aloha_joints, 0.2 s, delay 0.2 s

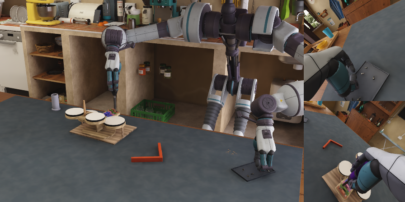R joints 30 74 5 123 73 -65 12, 610 -417 972, 3 2 -100, 94 34 3, 25, tips 23 35 153, 34 79 154, 9 81 154. L joints 83 58 -71 108 30 -75 84, 751 330 789, 4 -2 -100, -88 -48 -3, 0, tips 24 -45 133, 27 -72 135, 9 -54 93. Torso joints 420. Base. Camera 2017 472 1547, -84 -41 -37, -44 90 0
[1.440, 1.011, -1.236, 1.882, 0.531, -1.313, 1.466, 0.00, 0.024, -0.045, 0.133, 0.027, -0.072, 0.135, 0.009, -0.054, 0.093, 0.524, 1.296, 0.080, 2.143, 1.266, -1.138, 0.207, 0.21, 0.023, 0.035, 0.153, 0.034, 0.079, 0.154, 0.009, 0.081, 0.154, 0.420, 0.000, 0.000, 0.000]

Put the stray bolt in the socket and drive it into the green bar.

[1.440, 1.011, -1.236, 1.882, 0.531, -1.313, 1.466, 0.00, 0.024, -0.045, 0.133, 0.027, -0.072, 0.135, 0.009, -0.054, 0.093, 0.540, 1.293, 0.059, 2.138, 1.259, -1.136, 0.207, 0.08, 0.023, 0.060, 0.145, 0.032, 0.070, 0.151, 0.009, 0.067, 0.148, 0.420, 0.000, 0.000, 0.000]
